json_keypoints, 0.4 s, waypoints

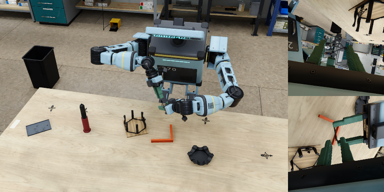R 429 -55 995, 34 40 -85, 55 65 53, 20. L 456 -25 950, -55 -66 -52, 77 -64 0, 47. Base. Camera 1745 185 2098, -75 -19 -64, -23 97 -3
{"right": {"points": [388.5, -103.1, 1096.7, 418.6, -67.6, 984.3, 440.3, -41.7, 1005.3]}, "left": {"points": [522.0, 53.7, 1011.9, 481.8, -46.7, 950.0, 430.0, -3.5, 950.2]}, "base": [0.0, 0.0, 0.000]}

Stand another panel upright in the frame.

{"right": {"points": [402.3, -90.8, 1067.2, 431.7, -56.0, 954.4, 453.8, -30.2, 975.2]}, "left": {"points": [522.0, 53.7, 1011.9, 479.9, -45.2, 950.0, 431.8, -5.0, 950.2]}}
